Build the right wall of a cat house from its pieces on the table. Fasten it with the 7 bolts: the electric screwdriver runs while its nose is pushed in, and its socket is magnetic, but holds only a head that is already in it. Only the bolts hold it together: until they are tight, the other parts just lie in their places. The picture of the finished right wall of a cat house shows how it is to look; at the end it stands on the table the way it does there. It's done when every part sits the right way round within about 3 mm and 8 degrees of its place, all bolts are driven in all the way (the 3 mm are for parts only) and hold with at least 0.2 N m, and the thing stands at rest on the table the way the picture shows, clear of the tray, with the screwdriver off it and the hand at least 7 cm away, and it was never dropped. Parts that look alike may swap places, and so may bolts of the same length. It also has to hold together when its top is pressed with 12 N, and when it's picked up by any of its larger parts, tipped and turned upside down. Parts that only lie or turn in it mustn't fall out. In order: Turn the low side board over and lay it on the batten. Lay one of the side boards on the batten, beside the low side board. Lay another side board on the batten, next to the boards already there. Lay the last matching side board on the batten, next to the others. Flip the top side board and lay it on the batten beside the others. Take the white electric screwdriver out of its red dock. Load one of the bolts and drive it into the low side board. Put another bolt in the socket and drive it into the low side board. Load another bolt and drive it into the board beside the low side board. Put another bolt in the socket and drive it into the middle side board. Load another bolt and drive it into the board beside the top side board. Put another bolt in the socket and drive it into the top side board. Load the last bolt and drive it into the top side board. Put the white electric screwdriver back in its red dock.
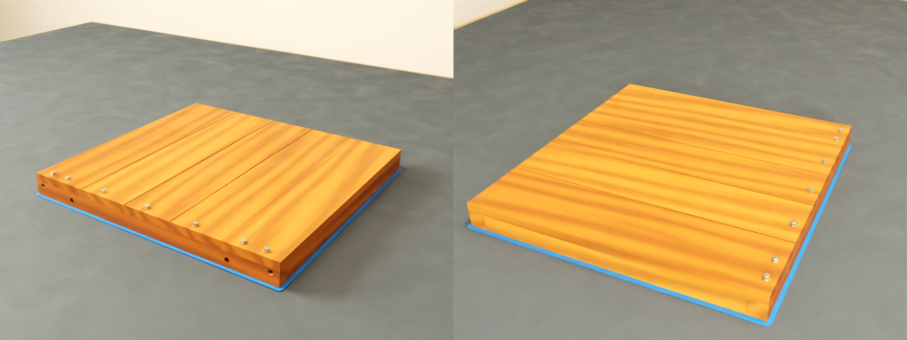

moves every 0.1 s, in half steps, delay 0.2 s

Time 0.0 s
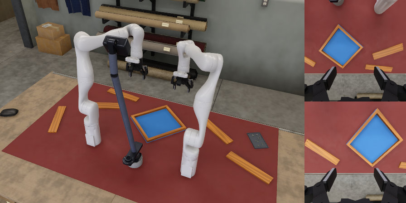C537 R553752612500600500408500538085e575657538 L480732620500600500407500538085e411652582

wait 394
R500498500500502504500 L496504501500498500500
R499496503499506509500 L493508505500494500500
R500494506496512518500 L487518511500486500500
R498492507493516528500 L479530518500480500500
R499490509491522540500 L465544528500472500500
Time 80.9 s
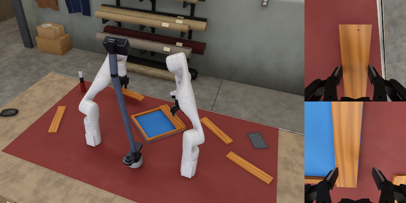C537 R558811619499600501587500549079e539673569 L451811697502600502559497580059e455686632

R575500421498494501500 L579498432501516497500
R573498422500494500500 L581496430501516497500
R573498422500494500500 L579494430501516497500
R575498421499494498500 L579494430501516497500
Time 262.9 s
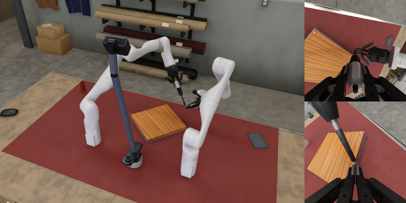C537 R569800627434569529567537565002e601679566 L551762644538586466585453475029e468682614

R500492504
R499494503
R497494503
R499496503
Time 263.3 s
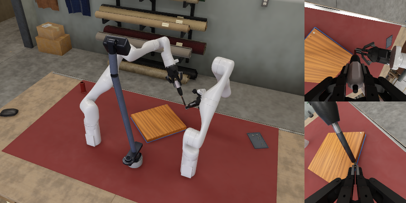C537 R569798627434569528566536565002e600678566 L551762644538586466585453475029e468682614

R498494501
R497496499502500499500
R495496498
R497498499503496497500
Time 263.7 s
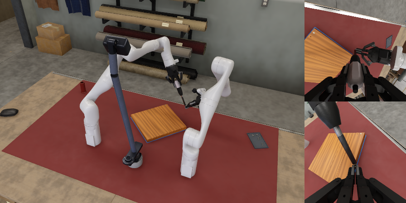C537 R569798628434570528566536565002e599678566 L551762644538586466585453475029e468682614

R500498500510492492500
R501498502518486485500
R501498502523484481500 L501500502
R501498502525482480500
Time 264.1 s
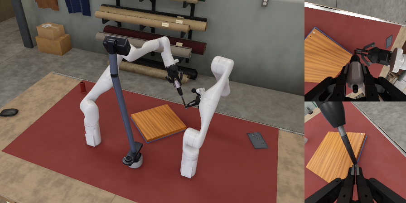C537 R569797627436571529565530570002e598677565 L551762644537586466585453475029e468682614

R501498502522484483500e487486488
R501498502514488486500 L500500500502498499500
R500496504508494493500
hold
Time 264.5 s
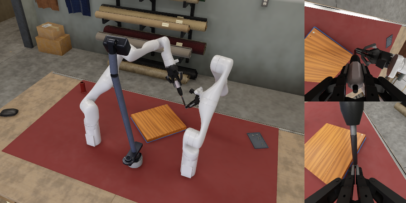C537 R569797628442574534558508581002e595673561 L551762644537586465585453476029e468683615

hold
hold
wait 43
R500500500500500500506
hold
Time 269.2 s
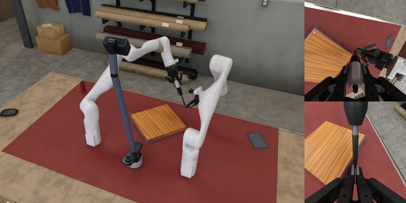C537 R569797629443575534558507581002e595673561 L551762645538586466585453476029e468682614

hold
hold
R504498499
R507496495
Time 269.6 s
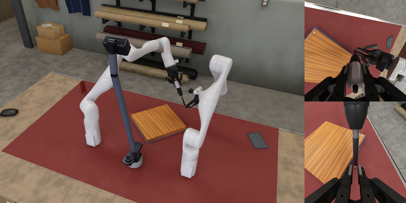C537 R569797629443575534558507581012e595673561 L551762644537586466585454476029e468682614

R516492492 L497498503
R529490487497504499500 L490500508501500502500
R544492481495510498500 L478504517503500503500
R558496472492514496500 L469508526504500505500
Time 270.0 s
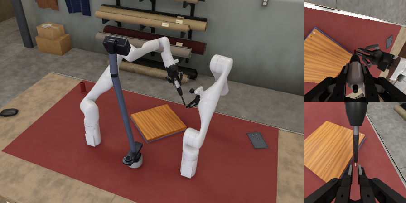C537 R571796627443575534558507581012e595672560 L551762645537586466585454476029e468682614

R574502464488518496500 L456512536505500509500
R588506461485524495500 L445516546507500512500
R594510459485526493500 L435518554507500514500
R597514458482528492500 L427518561508502516500
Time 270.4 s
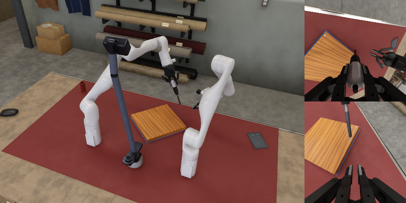C537 R587795620451579536569511571012e596670554 L542765652532590470588460474029e466682615

R597516458482528492497 L427518561510502516500
R599520457482530492500 L437518553509500514500
R599522457482530492500e509506507 L449518542506500511500
R597522456482530492500 L459520534505500509500
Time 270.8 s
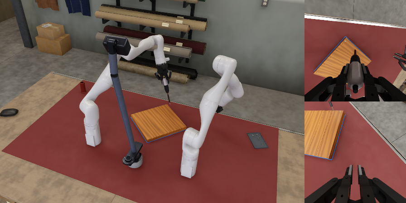C537 R608799611463586535583514554011e598669552 L527769664522595476591472471029e465683619

R597522456482528492500 L469522524505500507500
R599522455482528492500 L483520513
R599524455482530492500 L492518507
R598522460482530492500e517522523 L497516503501500502500
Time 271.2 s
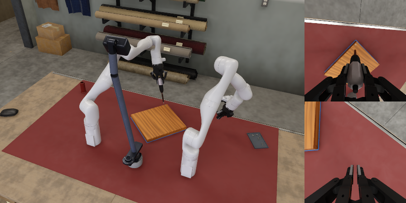C537 R628803602474592530593516533008e602672554 L521774669517596479593477470029e464684621

R600522459482530492500 L500512500
R600520459482528492500 L502512499
R602516458482530492500 L502508499
R599518457482530492500e526536531 L500504500
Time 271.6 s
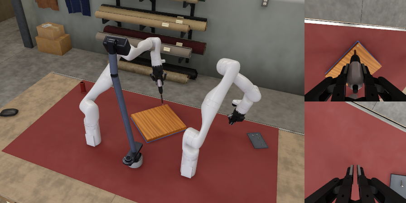C537 R647807594484596523598514513008e605676557 L520776670516596479593478470029e465685621

R599520455482530492500 L500500500
R595520456482528492500
R593520457484528491500 L500498500
R585524460485526493500
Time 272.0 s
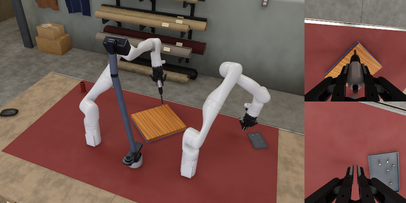C537 R670811584494599512599508487008e613685564 L521778670516596479593478470029e465685621

R575526466487522494500e533550526
R559526474490516495500
R542526480492512495500
R527524488494508496500
